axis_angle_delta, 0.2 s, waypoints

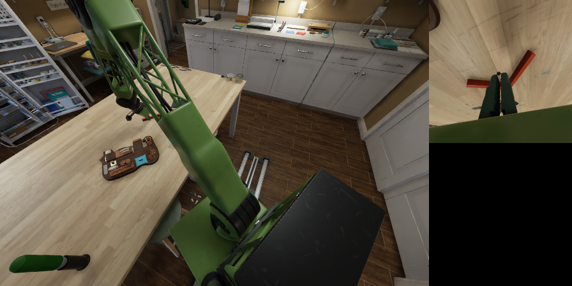R 843 2 52, 23 -27 -94, 91 39 11, 5. Base. Camera -2 146 710, 48 -41 -78, -65 -76 0

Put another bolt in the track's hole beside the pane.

position: -4.0 3.4 0.0; rotation: 0.81 0.43 -0.40 7.6; gripper: 0.0
base: 0.0 -0.1 0.0
